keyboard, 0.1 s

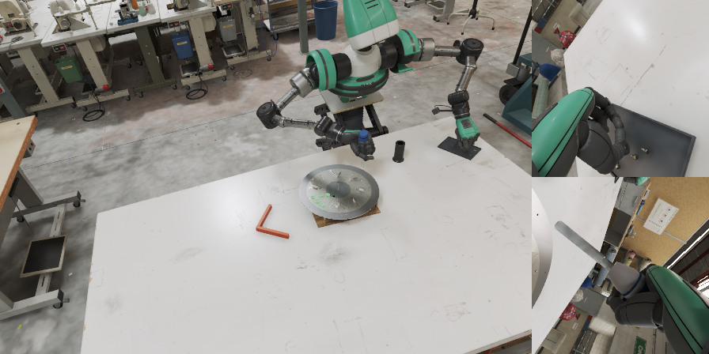R 275 874 1047, 28 26 -92, 96 0 29, 0, tips 35 64 103, 20 37 69, 5 36 69, -9 32 65, -21 30 62. L 719 1053 1265, 10 99 -2, -9 3 100, 0, tips 18 -39 106, 19 -52 108, 6 -45 63, -10 -42 56, -22 -42 51. Base. Camera 1064, -8 66 75, 99 13 0

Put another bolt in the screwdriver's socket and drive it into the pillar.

R> d22 f7 s3 i3 q2 l2 L> a8 s2 e6 l1
